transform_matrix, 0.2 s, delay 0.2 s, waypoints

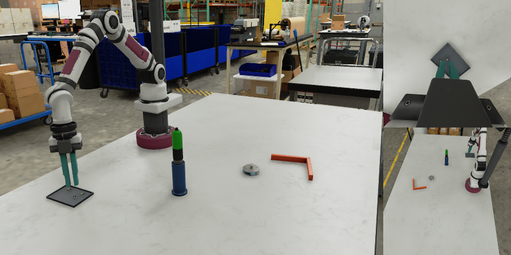R 41 -458 56, 7 -8 -99, -71 -71 1, 10. Camera 748 -943 504, -49 80 -35, 86 51 -3
matrix: 0.703 -0.708 0.069 0.041 -0.704 -0.706 -0.077 -0.458 0.103 0.006 -0.995 0.056; gripper: 0.010

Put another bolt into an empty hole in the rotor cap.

matrix: 0.703 -0.708 0.069 0.038 -0.704 -0.706 -0.077 -0.456 0.103 0.006 -0.995 0.020
